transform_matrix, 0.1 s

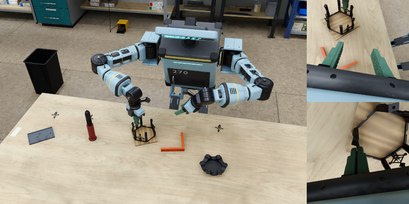R 447 -254 826, -1 0 -100, 54 84 0, 2. L 462 6 981, -24 -65 -72, -94 34 1, 60. Base. Camera 1745 185 2098, -75 -19 -64, -23 97 -3
right matrix: -0.839 0.544 -0.006 0.447 0.544 0.839 0.003 -0.254 0.007 0.000 -1.000 0.826; gripper: 0.002
left matrix: -0.239 -0.940 -0.243 0.462 -0.675 0.341 -0.655 0.006 0.698 0.008 -0.716 0.981; gripper: 0.060
base: 0.000 0.000 0.000

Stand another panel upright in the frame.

right matrix: -0.839 0.544 -0.001 0.448 0.544 0.839 -0.001 -0.255 0.001 -0.002 -1.000 0.824; gripper: 0.000
left matrix: -0.238 -0.940 -0.244 0.463 -0.675 0.341 -0.654 0.006 0.698 0.009 -0.716 0.981
